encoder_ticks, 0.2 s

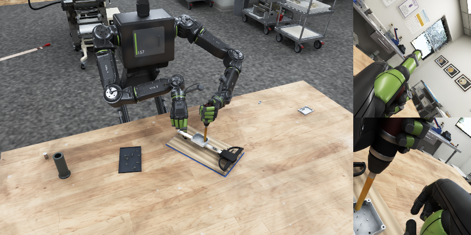R joints 55 7 -70 93 0 -99 89, 554 12 92, 32 1 -95, 87 -39 29, 2, tips 18 35 106, 18 59 107, 6 44 74, -10 40 66, -22 39 60. L joints 61 39 -79 83 43 23 113, 591 33 233, -1 -99 13, -99 -1 -15, 0, tips 68 -94 80, 21 -38 74, 5 -32 68, -11 -31 66, -29 -44 75. Torso joints 363. Base. Camera 1404 -378 907, -73 30 -62, 37 93 1
2678,2125,1250,3104,2046,916,3059,2,18,35,106,18,59,107,6,44,74,-10,40,66,-22,39,60,2742,2495,1153,2991,2542,2312,3335,0,68,-94,80,21,-38,74,5,-32,68,-11,-31,66,-29,-44,75,363,0,0,2048

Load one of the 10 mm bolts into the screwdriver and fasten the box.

2678,2125,1250,3103,2046,916,3059,2,18,36,106,18,59,107,6,44,74,-10,40,66,-21,39,60,2743,2497,1154,2993,2543,2309,3336,0,65,-96,80,21,-38,70,5,-34,63,-11,-32,62,-29,-44,73,363,0,0,2048
